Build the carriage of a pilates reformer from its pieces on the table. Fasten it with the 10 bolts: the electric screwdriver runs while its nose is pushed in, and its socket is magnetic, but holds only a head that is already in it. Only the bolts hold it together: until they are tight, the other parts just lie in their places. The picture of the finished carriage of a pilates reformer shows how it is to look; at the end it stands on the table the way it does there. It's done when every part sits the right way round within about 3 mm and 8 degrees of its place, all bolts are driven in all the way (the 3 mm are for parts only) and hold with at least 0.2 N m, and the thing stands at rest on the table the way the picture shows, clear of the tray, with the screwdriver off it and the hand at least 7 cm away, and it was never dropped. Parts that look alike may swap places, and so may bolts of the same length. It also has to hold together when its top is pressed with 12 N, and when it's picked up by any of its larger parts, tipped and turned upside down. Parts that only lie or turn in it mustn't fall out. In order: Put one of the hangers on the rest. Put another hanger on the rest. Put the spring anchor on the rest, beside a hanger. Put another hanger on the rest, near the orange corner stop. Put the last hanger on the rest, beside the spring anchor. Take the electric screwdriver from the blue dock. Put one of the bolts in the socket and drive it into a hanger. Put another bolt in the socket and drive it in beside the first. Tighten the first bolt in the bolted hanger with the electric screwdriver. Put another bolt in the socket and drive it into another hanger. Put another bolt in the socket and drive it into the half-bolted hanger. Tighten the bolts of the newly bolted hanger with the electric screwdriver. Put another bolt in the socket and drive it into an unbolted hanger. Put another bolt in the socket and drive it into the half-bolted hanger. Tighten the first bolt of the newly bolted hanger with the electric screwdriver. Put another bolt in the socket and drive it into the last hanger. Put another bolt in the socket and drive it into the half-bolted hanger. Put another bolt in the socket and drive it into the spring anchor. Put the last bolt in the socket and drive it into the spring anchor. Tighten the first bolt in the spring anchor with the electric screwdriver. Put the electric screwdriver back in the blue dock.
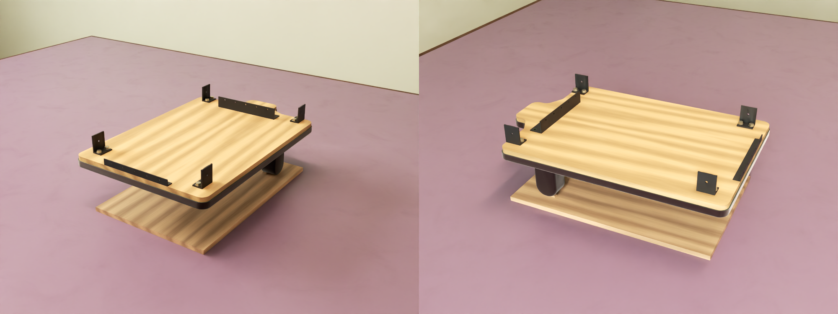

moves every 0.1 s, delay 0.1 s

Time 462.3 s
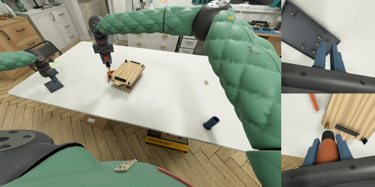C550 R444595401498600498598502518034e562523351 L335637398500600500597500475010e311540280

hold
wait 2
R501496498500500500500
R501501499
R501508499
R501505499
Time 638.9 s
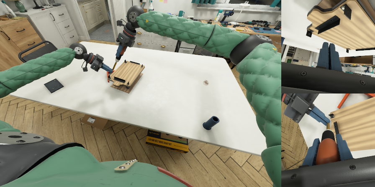C550 R467578396450587495541529586034e607546344 L450607395571570507490500600002e321579302

R501497498
R501497498
hold
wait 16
R500498498
R501497498
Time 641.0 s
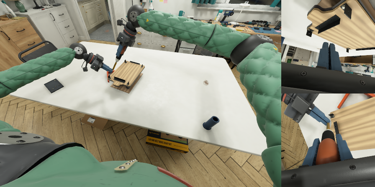C550 R467577396450587495541529586034e608545344 L450607395571570507490500600002e321579302

R502495498
R504493497
R506492497
R506493497
R505494497
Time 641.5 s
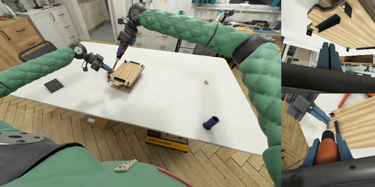C550 R468576396450586495541529586034e609545343 L450607395571570507490500600002e321579302

hold
hold
R501498499
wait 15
R502499500500500502500
R504501501499500504500
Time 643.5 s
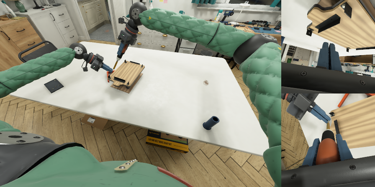C550 R469575395450586495541529586034e610545343 L450607395571570507490500600002e321579302

R505503503499500506500
R505504503499500507500
R503503501499500505500
R500502499
R498501499
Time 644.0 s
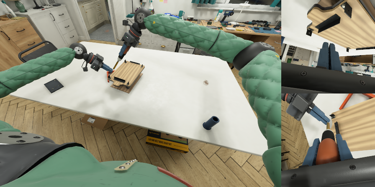C550 R471578397442581493538534586034e613552342 L450607395571570507490500600002e321579302

R498501499 L500498498
R500500498
R501500497
hold
R501499499
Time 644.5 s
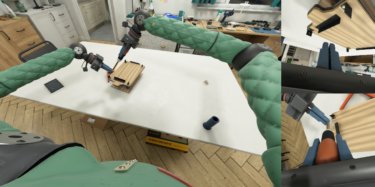C550 R470579397442581493538534586034e613553342 L450607394571570507490500600002e321578302

R500499500
R498498500
R498497499
R499497497
R500498497500500501500
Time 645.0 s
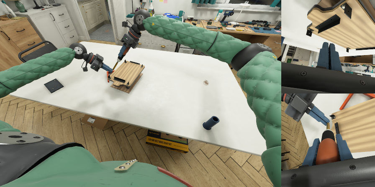C550 R470579397442581493538534586034e612552342 L450607395571570507490500600002e321578302

hold
R499501499
R497504499
R496504498
R497502498
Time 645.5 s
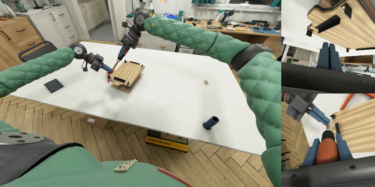C550 R469579397442581493538535586034e612553342 L450607395571570507490500600002e321578302

R498501498
hold
R501499499
R502496499
R502496499
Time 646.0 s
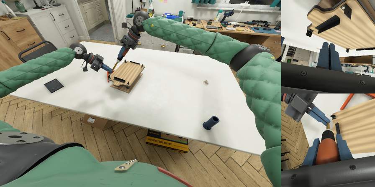C550 R469580397442581492538535586034e612553342 L450607395571570507490500599002e321578302

hold
hold
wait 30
L501498499501500500514
L501498499501500500507
hold
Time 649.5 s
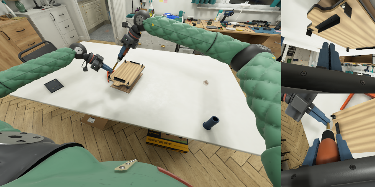C550 R469579397442581493538535586034e612553342 L450607395571570508490499599002e321578302

hold
R502497499 L499498498
R503494500 L496498498500501500500
R506492502501500499500 L489498498501502501500
R511491506501500497500 L479499499505505503505
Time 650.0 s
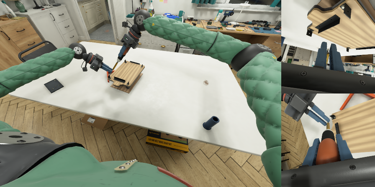C550 R470579397442581493538535586034e612553342 L449606394571570507491499600008e321578301

R517492512501500494500 L468500501509509505504
R521493521501500490500e489480505 L459503503512514508500
R525497529501500486500 L451507504515519510500e493479490
R528501536501500483500e476473508 L446508506518522511500
R530507540502500481500 L445510506518523512500e494481491
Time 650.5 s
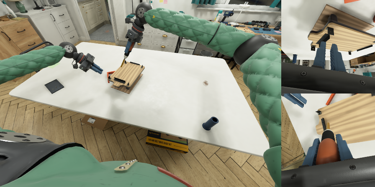C550 R479578407454589494542527586034e611545343 L431610396565576506512481597012e315564295

R531503542503500480500 L442507507517525513500
R530504540503500481500 L443509506516526512504
R528505536502500483500 L446512506515526512500
R526503534502500484500 L444511507515527512500
R521504527502500487500 L444510507514527512497
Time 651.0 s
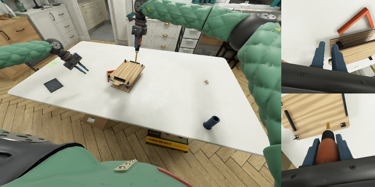C550 R496580430489599497549508587034e598530346 L399614401548587504563462568016e313545289

R514505518502500491500 L445509506512527512500e500501502
R510507511501500494500 L445508507511528512500
R506507505501500496500 L445507507510529511500
R503508501 L445510506509529511500
R501503500 L444509507509529511500
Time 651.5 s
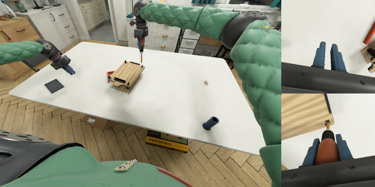C550 R501587438503600498549500587034e591529348 L368622406532595502593468518013e313540287

L447509507507528511500
L448508507506528511500
L451508507505527510500
L455507506504525509500
L460506506503523509500
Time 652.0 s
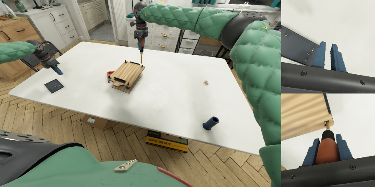C550 R502588438503600499549500587034e591530348 L340627411515599501593486466013e313542287

L464505505502521508500
L467505504501519507500
L470506503501516506500
L476508501501513505500
L482509500501511505500e503534508
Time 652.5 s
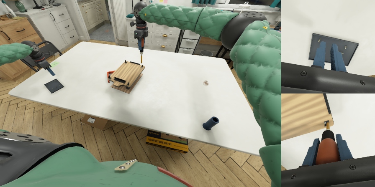C550 R502588438503600499549500587034e591530348 L322631414503600500576497435013e313549289

L489511500500507503500
L494511499500504502500
L497508499
L499505497
hold
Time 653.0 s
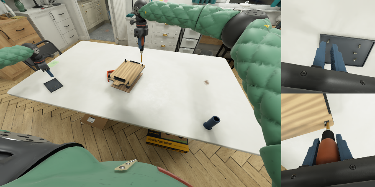C550 R502585438503600499549500587034e591528347 L317635415500600500569500428013e314552290

hold
hold
hold
hold
L500498498
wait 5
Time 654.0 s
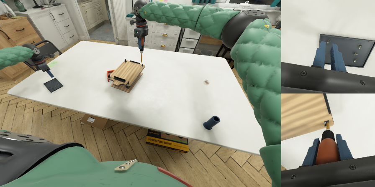C550 R502585438503600499549500587034e591528348 L317636415499600500570500428013e314553290

hold
R501499498
R502504498
R503507498
R503509498
R502507498
R502506497
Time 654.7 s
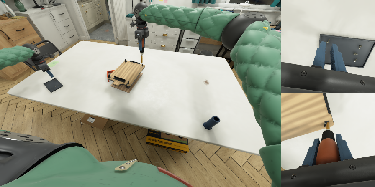C550 R502589438502600499549500587034e592530348 L317636415499600500570500428013e314553290

R501503498
R501502498
R500500499
R500500499
R499499499
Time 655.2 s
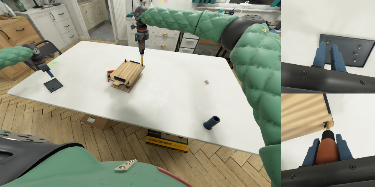C550 R503592438503600499549500587034e592532348 L317636415499600500570500428013e314553290

R500499497
R502499497
R503499498
R503498500
R501497501
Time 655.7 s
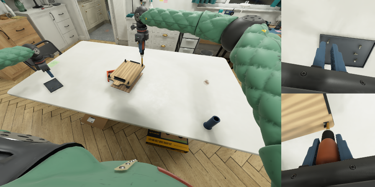C550 R503592437503600499549500587034e592532348 L317636415499600500570500428013e314553290

hold
R500497498
hold
R501498498
R501499499
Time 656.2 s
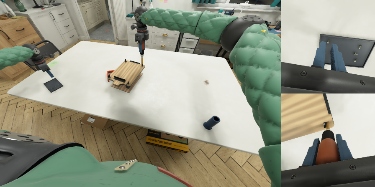C550 R503592438502600498549500587034e592532348 L317636415499600500570500428013e314553290

hold
hold
hold
hold
hold
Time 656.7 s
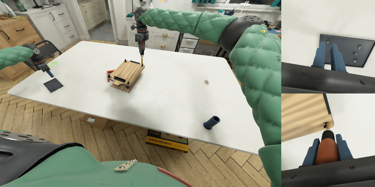C550 R503593438502600498549500587034e592532348 L317636415499600500570500428013e314553290

hold
hold
hold
hold
hold
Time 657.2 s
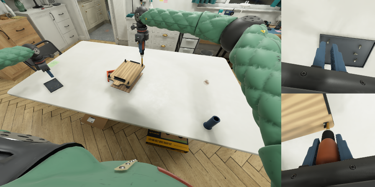C550 R503593438502600498549501587034e592532348 L317636415499600500570500428013e314553290

hold
hold
hold
R501499499
R501499498
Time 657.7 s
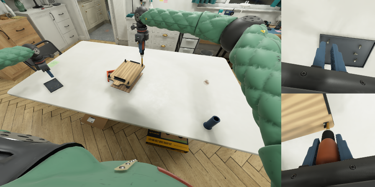C550 R503593438502600498549500587034e592532348 L317636415499600500570500428013e314553290

R501499497
R501499498
R501499500
hold
R500499501
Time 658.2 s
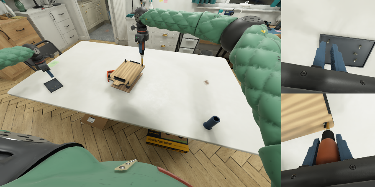C550 R503593438502600498549500587034e592533348 L317636415499600500570500428013e314553290

R499498500
R499498498
R501498497
R502498497
hold
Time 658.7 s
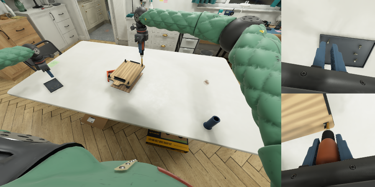C550 R502593438503600498549500587034e592532348 L317636415499600500570500428013e314553290

hold
R501498499
hold
hold
hold
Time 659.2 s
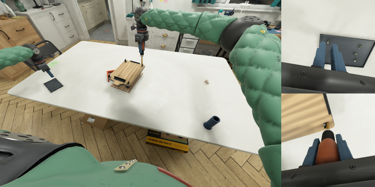C550 R502593438502600498549500587034e592533348 L317636415499600500570500428013e314553290

hold
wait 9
R502500499
R502501499
R501503499
R501504499
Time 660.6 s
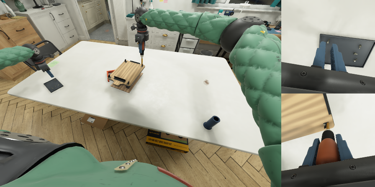C550 R503593438502600498549501587034e592533348 L317636415499600500570500428013e314553290

R501505499
hold
hold
R501503499
hold
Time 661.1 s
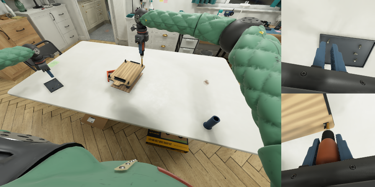C550 R502594438502600498549500587034e592533348 L317636415499600500570500428013e314553291

R501503498
hold
hold
hold
R502502499
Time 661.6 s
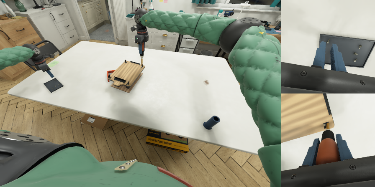C550 R502595438502600498549500587034e592534348 L317636415499600500570500428013e314553291

hold
hold
R501502498
hold
hold
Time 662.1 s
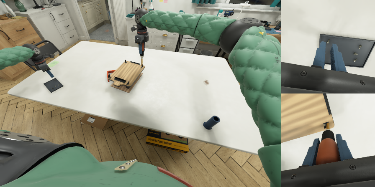C550 R503595438502600498549500587034e592534348 L317636415499600500570500428013e314553291

hold
hold
hold
hold
hold
